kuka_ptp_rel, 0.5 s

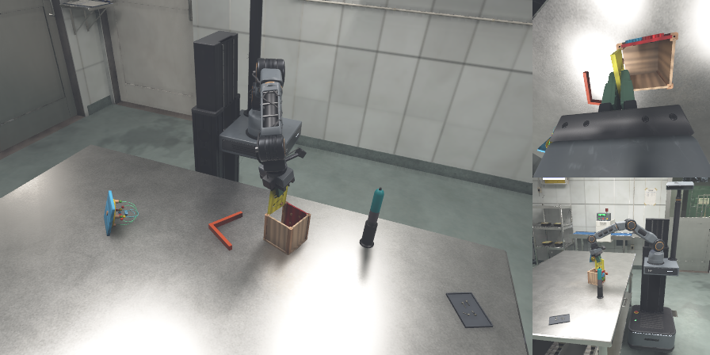R joints 68 48 66 11 82 40, 288 -474 180, 7 33 -94, 94 -34 -6, 4. Torso joints 480. Base. Camera 568 -1441 872, -27 80 -54, 94 35 5

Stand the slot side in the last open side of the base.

PTP_REL {A1 1.06, A2 -0.31, A3 4.20, A4 2.07, A5 -5.28, A6 -3.08}
GRIP(0.0)
